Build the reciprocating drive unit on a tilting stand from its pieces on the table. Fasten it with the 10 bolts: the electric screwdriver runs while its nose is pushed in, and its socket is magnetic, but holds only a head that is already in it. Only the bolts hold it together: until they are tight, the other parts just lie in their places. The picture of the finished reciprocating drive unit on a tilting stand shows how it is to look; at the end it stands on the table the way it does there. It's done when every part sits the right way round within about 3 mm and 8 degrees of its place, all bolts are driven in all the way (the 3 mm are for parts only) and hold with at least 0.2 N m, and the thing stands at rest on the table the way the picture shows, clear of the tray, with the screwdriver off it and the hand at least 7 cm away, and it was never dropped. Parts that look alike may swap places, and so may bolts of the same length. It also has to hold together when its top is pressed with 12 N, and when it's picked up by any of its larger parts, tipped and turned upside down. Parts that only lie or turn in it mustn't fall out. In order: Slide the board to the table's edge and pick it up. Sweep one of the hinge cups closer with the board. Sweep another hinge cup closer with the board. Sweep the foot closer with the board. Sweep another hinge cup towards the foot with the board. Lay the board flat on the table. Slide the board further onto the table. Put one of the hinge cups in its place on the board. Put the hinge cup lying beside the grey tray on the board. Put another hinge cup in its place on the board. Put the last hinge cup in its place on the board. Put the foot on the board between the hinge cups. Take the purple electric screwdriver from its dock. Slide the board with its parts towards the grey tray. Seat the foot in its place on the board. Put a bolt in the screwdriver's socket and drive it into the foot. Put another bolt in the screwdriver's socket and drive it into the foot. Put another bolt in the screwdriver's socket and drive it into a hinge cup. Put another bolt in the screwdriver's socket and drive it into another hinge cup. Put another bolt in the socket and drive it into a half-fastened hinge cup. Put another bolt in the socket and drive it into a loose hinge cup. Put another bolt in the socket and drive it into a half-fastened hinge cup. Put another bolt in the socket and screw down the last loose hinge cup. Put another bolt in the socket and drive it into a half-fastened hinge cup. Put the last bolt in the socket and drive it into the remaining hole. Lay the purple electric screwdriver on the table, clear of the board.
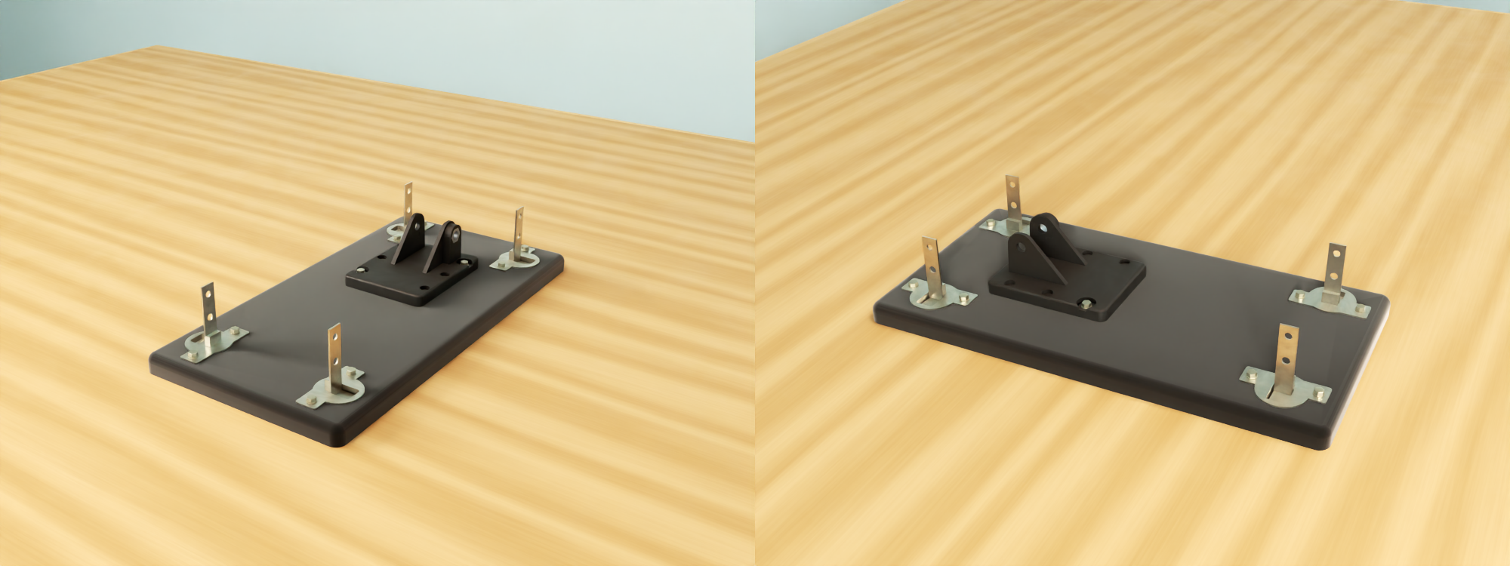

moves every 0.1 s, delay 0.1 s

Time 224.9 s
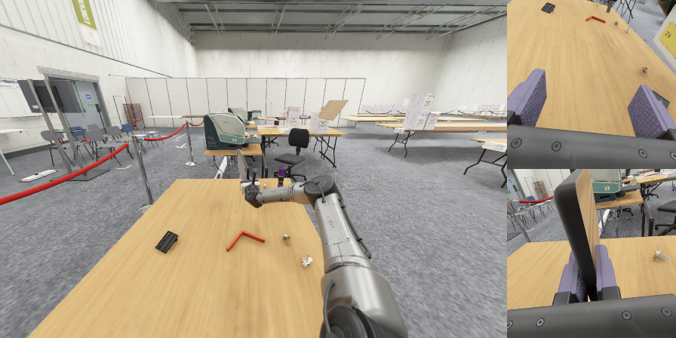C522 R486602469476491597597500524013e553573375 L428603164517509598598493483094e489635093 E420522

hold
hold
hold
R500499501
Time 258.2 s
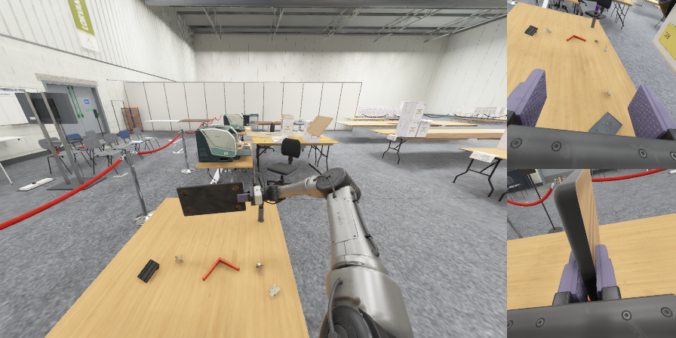C522 R487603426400509496496500600013e573559368 L440596160517510598598493484094e500628089 E420522

B432487500
B431487500
B431487500
B432487499
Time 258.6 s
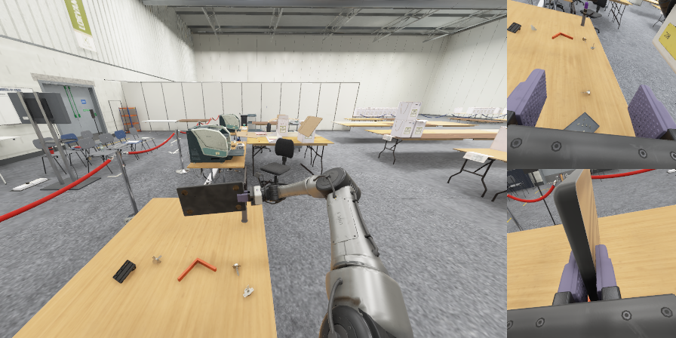C522 R486607424400509497497500600013e571564366 L438600159517509598598493483094e498632087 E420522

B435487499
B438488500
B442489500
B447490500
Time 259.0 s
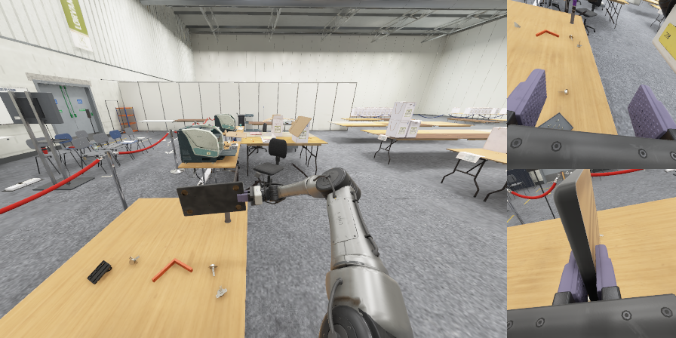C522 R484607424400509496496500600013e573564366 L437601159517509598598493484094e501633087 E420522

B453491500
B461492500
B468494500
B476496500
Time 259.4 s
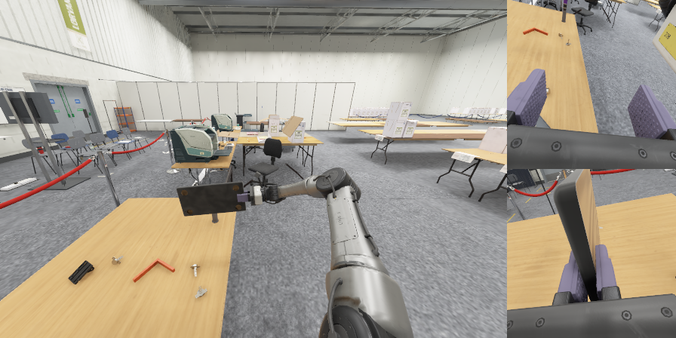C522 R485607426400509497497500600013e572564368 L437601161517509598598493484094e499632089 E420522

B484497500
B492498500
hold
hold
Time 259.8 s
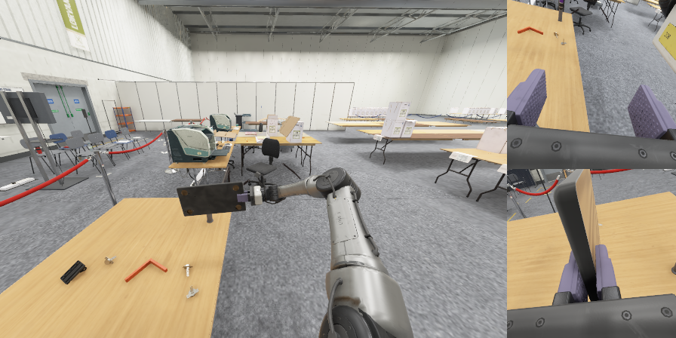C521 R479607426400509496496500600013e564563368 L432600161517509598598493484094e493632089 E420522

hold
hold
hold
hold
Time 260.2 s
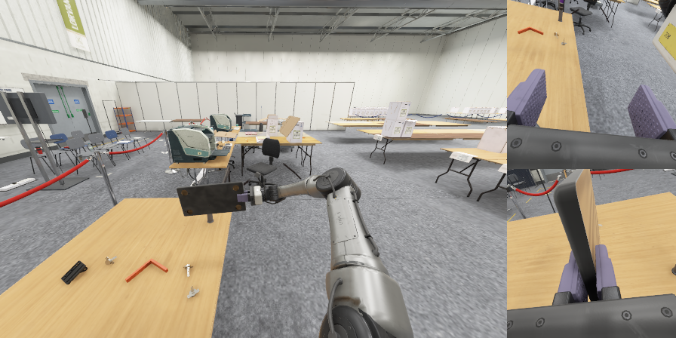C521 R479607426400509496496500600013e564563368 L432600160517509598598493484094e493632089 E420522

hold
hold
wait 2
R500499500 E505505
E526524
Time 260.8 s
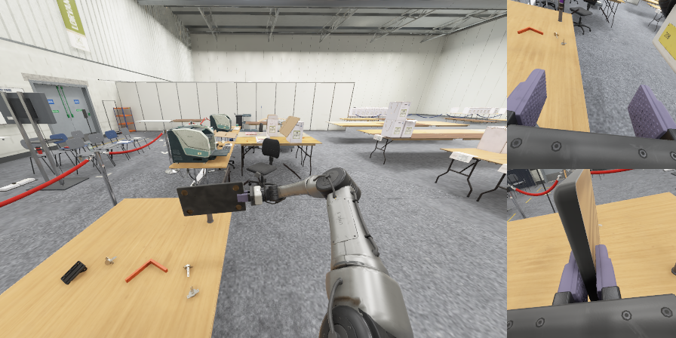C521 R479607426400509496496500600013e564563368 L432600160517509598598493484094e493632089 E420522

E558553
E592584
E616606
E624614
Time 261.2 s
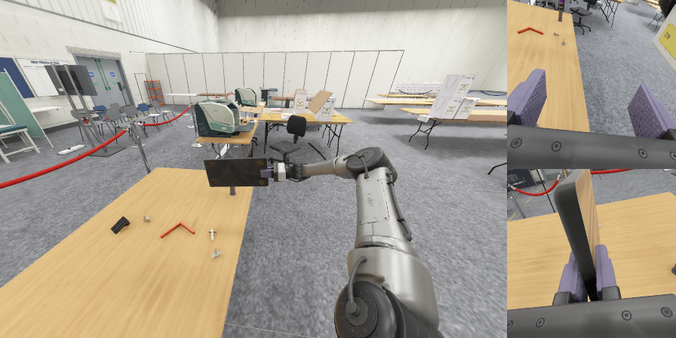C529 R510605425401509511511500599013e586562355 L425598169531509595595493470094e474631090 E431532

E613605
E586580
E551547
hold
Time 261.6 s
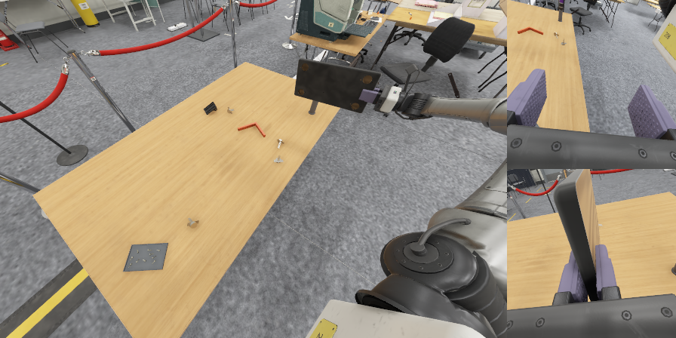C556 R604593406419509558558500581013e636550308 L404586225573509567568493427094e408619132 E459558

hold
hold
hold
hold
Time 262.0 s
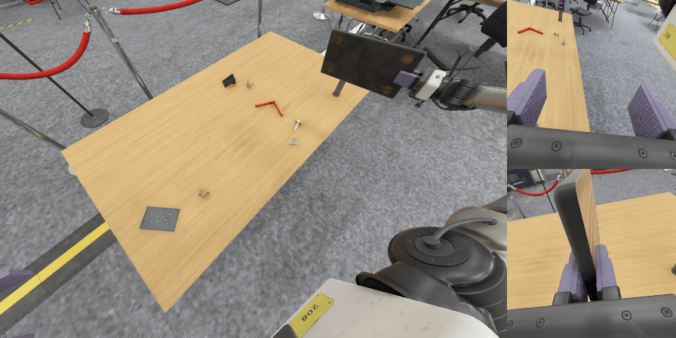C562 R626591389427509567568500574013e647547288 L406584234581509558559493419094e399616141 E464562

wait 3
R498500499501500502500
R495502496500500503500
R488506491498500505500
R481510486495500507500
R475514482493501509500
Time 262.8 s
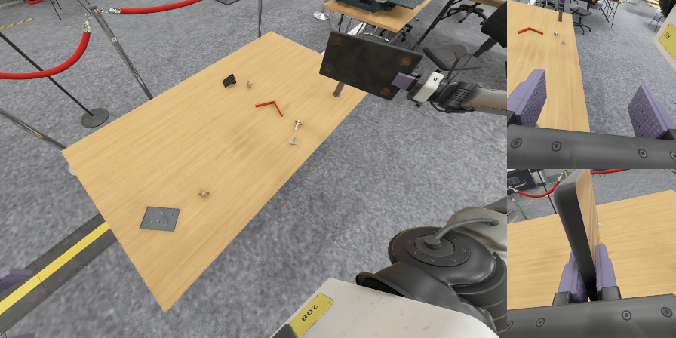C562 R623593386427508568568505573013e647546286 L406584234581509558559493419094e399616141 E464562

R472516478493501510500
R471518476492500511500
R471519476492500511500
R470519476492500511500e503503495
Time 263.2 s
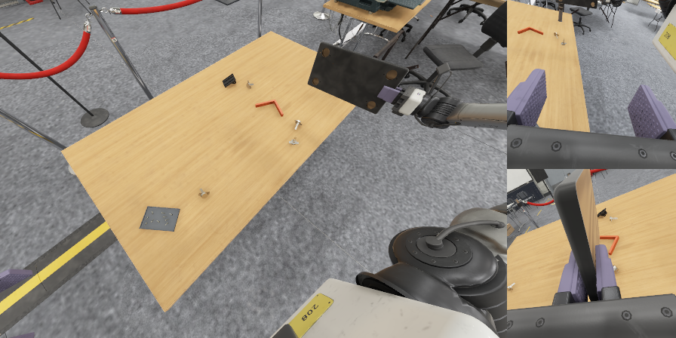C562 R611601377427507568567524570013e648544284 L406584234581509558559493419094e399616141 E464562

R470519476492500511500
R470519476492500511500
R470518477492500511500
R469518478492500510500
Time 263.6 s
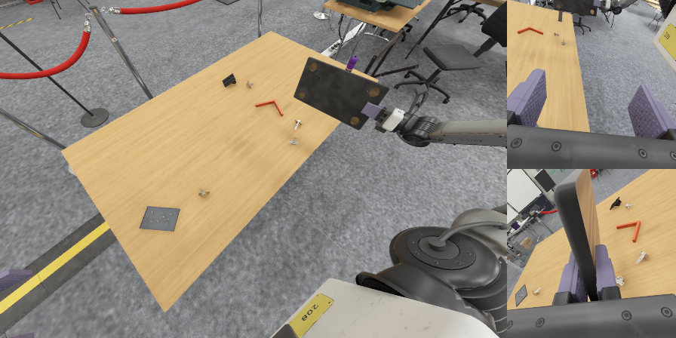C562 R598609366427506568564543564013e649546283 L406584234581509558559493419094e399616141 E464562

R470519478492500510500
R470520477492500511500
R470519477492500511500
R469518477492499511500
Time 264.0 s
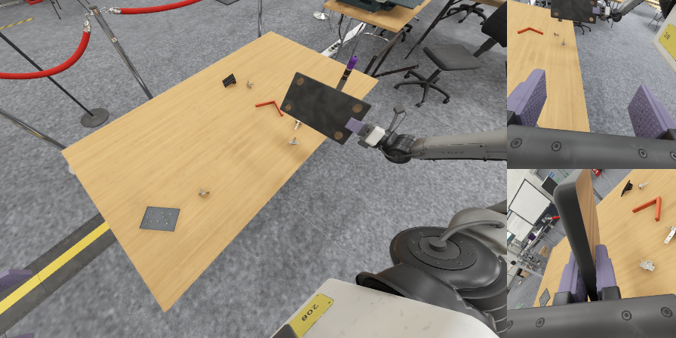C562 R585618356427505568557560556013e648551287 L406584234581509558559493419094e399616141 E464562

R469518477492499511500
R469519477492500511500
R469518478492500511500
R469518478492499510500
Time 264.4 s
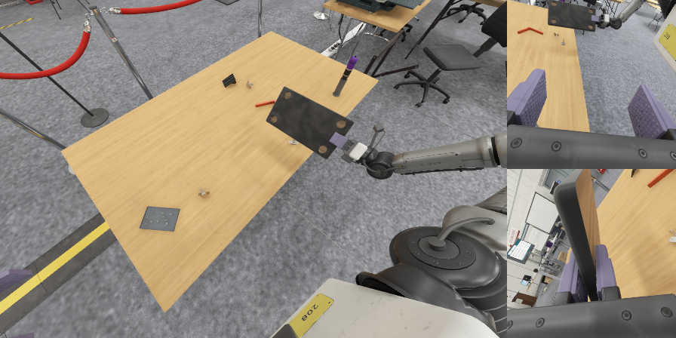C562 R571627347427504568547575547013e646560293 L406584234581509558559493419094e399616141 E464562

R470517478492499510500
R469518477492500511500
R468519477492500511500
R468519477491500511500
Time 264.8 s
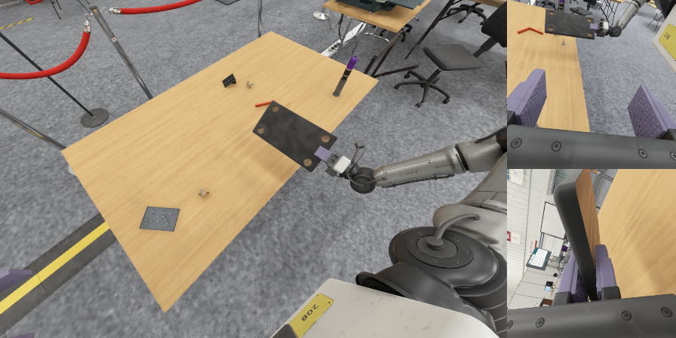C562 R558635337427503568536587535013e641571300 L406584234581509558559493419094e399616141 E464562

R469519477491500511500
R469518476492499511500
R470518475492499510500e478534515
R470519476492500510500
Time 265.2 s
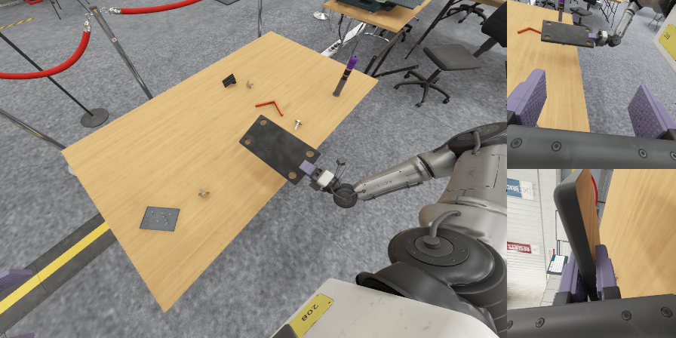C562 R546642328427502568524594523013e636582305 L406584234581509558559493419094e399616141 E464562

R470519477492500511500
R471520477492499511500
R472519477492499510500
R476521481494500509500
